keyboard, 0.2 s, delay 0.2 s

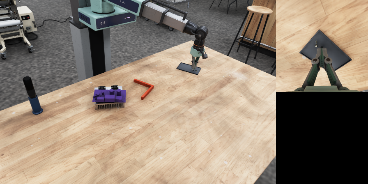R 401 688 1195, 0 100 -1, -96 0 -29, 0. Base. Camera 723, 3 61 79, 100 -4 0

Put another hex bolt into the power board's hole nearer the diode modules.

> f5
